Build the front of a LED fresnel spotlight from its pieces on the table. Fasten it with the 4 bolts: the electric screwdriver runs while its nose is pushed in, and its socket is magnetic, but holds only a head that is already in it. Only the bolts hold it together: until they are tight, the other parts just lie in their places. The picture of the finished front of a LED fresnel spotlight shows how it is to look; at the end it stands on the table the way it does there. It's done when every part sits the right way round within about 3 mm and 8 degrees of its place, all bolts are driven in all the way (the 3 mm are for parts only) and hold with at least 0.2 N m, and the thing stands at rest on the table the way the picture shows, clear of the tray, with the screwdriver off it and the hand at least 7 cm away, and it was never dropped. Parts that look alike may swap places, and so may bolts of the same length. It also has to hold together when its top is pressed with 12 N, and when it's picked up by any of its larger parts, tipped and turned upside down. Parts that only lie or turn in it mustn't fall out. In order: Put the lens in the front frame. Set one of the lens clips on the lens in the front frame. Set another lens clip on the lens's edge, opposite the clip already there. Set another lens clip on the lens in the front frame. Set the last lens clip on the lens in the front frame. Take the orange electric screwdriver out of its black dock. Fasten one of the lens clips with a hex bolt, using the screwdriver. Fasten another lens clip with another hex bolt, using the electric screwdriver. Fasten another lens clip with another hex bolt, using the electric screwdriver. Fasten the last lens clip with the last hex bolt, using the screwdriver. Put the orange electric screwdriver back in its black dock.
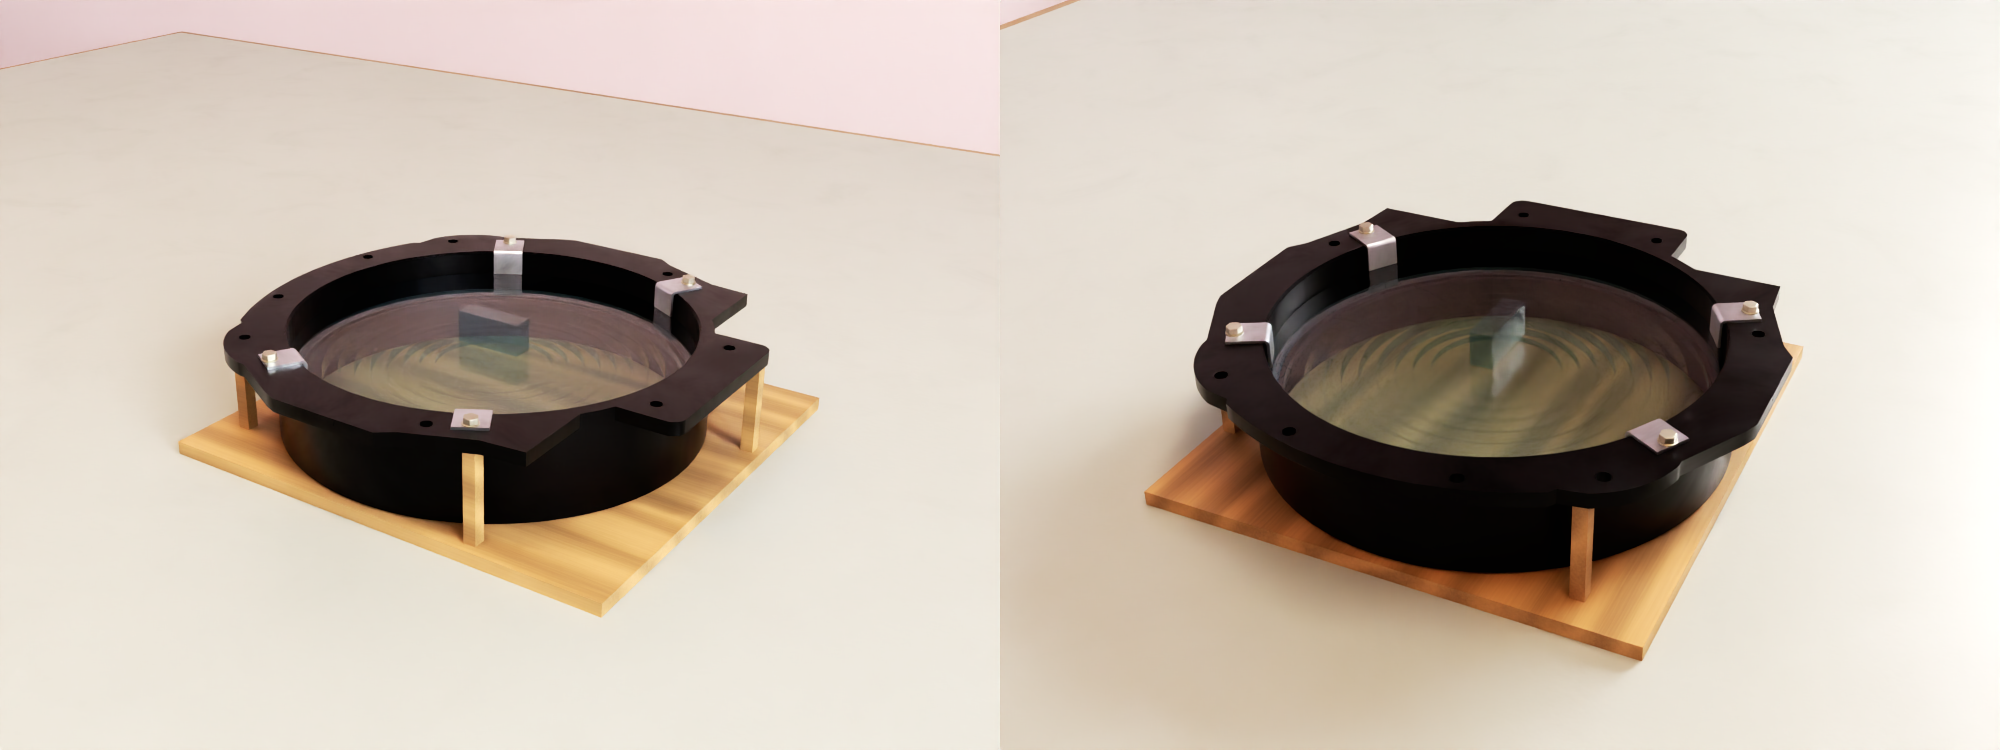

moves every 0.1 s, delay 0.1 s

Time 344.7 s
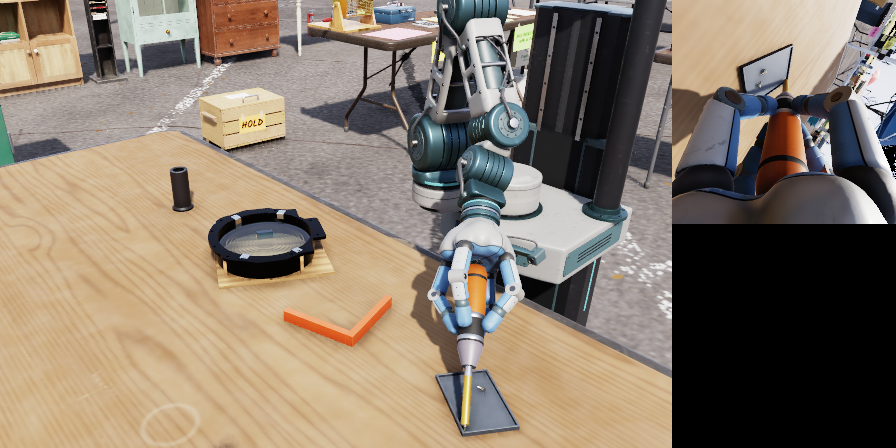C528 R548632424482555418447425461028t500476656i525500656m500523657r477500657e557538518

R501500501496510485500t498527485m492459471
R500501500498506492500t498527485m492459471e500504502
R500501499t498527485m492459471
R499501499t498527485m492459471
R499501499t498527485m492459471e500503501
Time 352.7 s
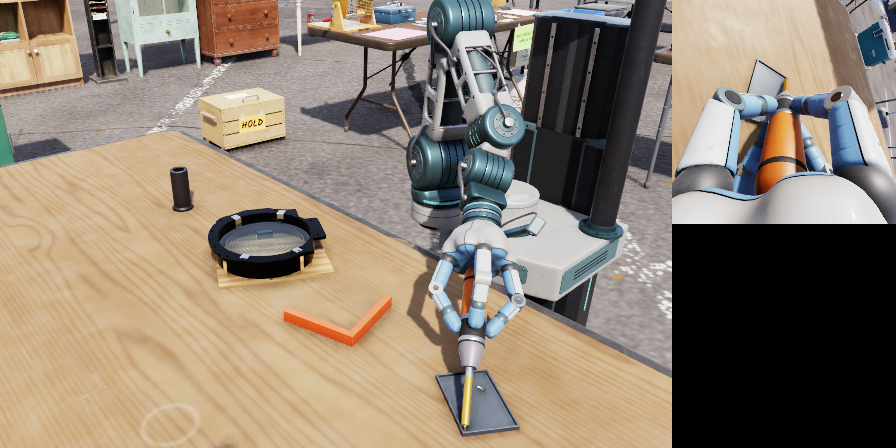C528 R549633424482554418402493517028t500476656i525500656m500523657r477500657e554546527

Rt498527484i464499477m492459471r545499464
Rt498527485i464499477m492459472r545499465
Rt498527485i464499477m492459472r545499465
R500500499t498527484i464499477m492459471r545499464
Rt498527484i464499477m492459471r545499464
Rt498527484i464499477m492459472r545499465
R499500499t498527484i464499477m492459472r545499465
R499499499t498527484i464499477m492459472r545499465
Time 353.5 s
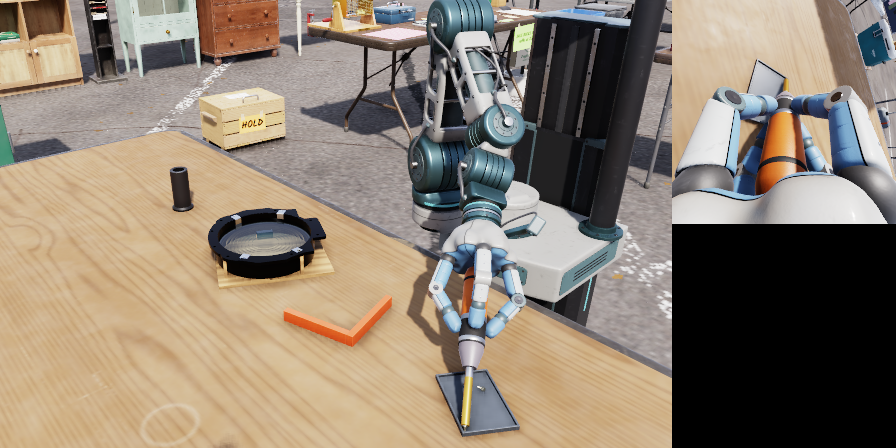C528 R549632424482555418402493517028t500476656i525500656m500523657r477500657e554546527

R500498499t498527484i464499477m492459472r545499465
R500497500t498527484i464499477m492459472r544499465
R500497501t498527484i464499477m492459472r545499465
R500497503t498527484i464499477m492459471r545499464
R501497504t498527484i464499477m492459471r545499464
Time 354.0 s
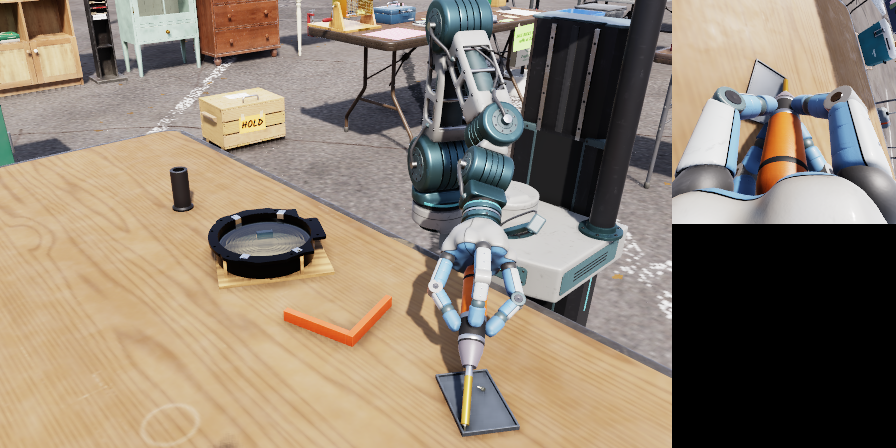C528 R549632424482555418402493516028t500476656i525500656m500523657r477500657e554546528

R501496504t498527484i464499477m492459472r545499465
R501496504t498527484i464499477m492459472r544499465
R501494503t498527484i464499477m492459472r545499465
R500489502502501500500t498527484i464499477m492459471r545499464
R499484500506501499500t498527484i464499477m492459471r545499464
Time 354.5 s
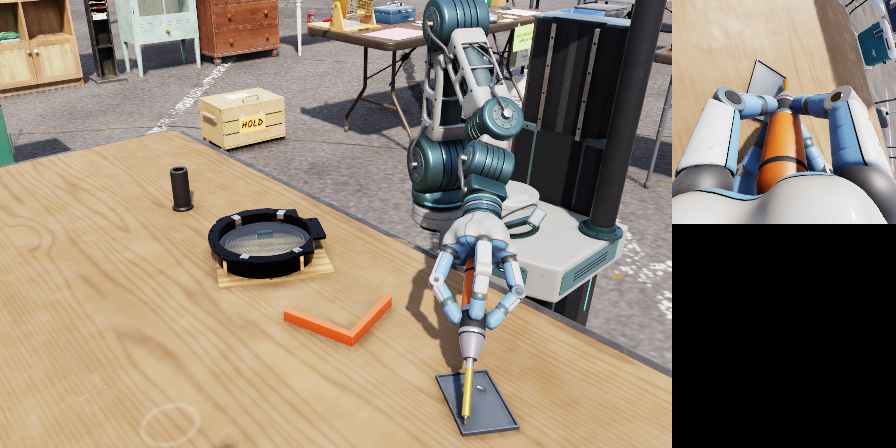C528 R549630426482555419402493517028t500476656i525500656m500523657r477500657e553546531

R498479498511500497500t498527484i464499477m492459472r544499465
R497474496517500496500t498527484i464499477m492460472r544499465
R497471493520500495500t498527484i464499477m492459472r545499465
R497472490522499495500t498527484i464499477m492459471r545499464
R495474488523499495500t498527484i464499477m492459472r545499465
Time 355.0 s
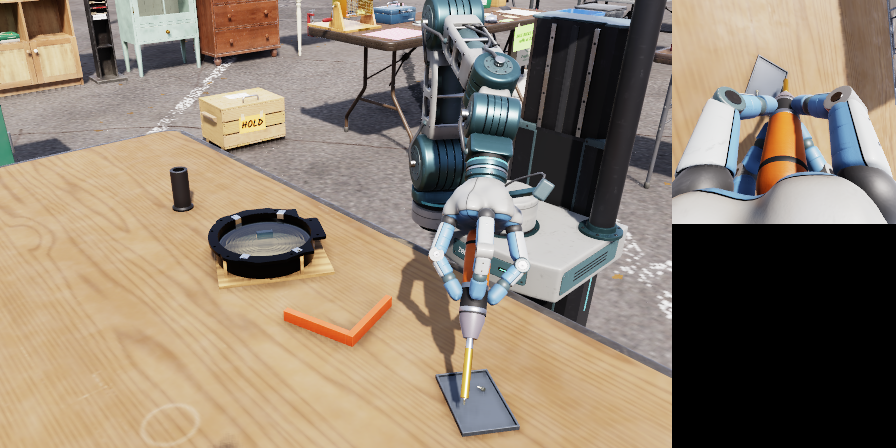C528 R548618425486577437401494515028t500476656i525500656m500523657r477500657e552546535

R495476487522500495500t498527484i464499477m492459472r544499465
R495478485522500495500t498527484i464499477m492459472r544499465
R495480483523500495500t498527484i464499477m492459471r545499464
R496485484520500496500t498527484i464499477m492459471r545499464
R497492489513501497500t498527484i464498477m492459471r545499464
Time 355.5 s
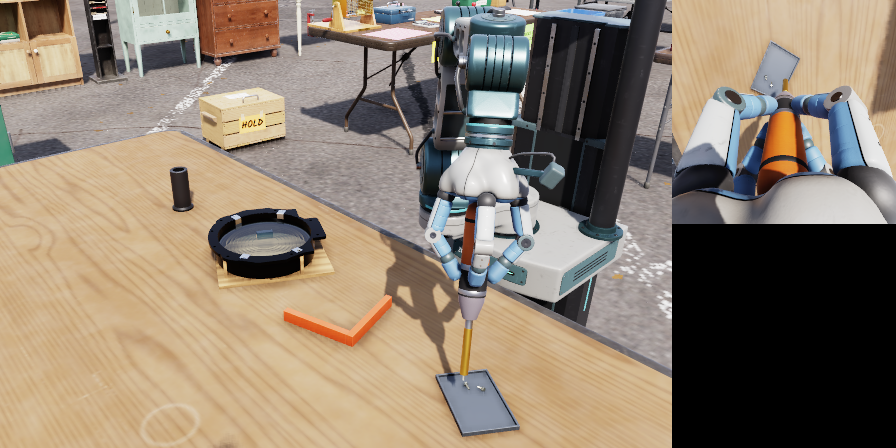C528 R546606418495597475401498512028t500476656i525500656m500523657r477500657e555548510

R498496494507501498500t498527484i464498477m492459471r545499464
R498498496505500499500t498527484i464498477m492459471r545499464
R499498495506500499500t498527484i464498477m492459471r545499464
R498497493506500499500t498527484i464498477m492459471r545499464
R498497494506500499500t498527484i464498477m492459471r545499464e522498476
